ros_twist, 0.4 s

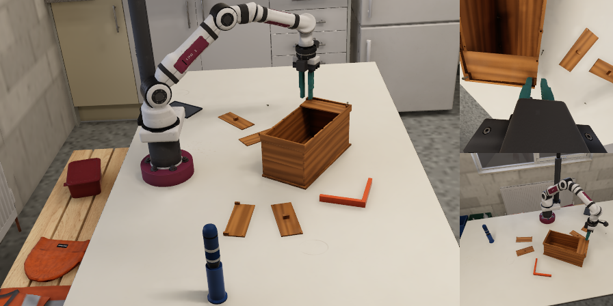R 463 202 165, 0 0 -100, -86 51 0, 18. Camera 363 -1603 975, -8 87 -49, 100 5 -8

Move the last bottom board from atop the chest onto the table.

twist: {linear: {x: -0.001, y: -0.001, z: -0.015}, angular: {x: 0.01, y: 0.00, z: -0.01}}
gripper: {position: 0.018}
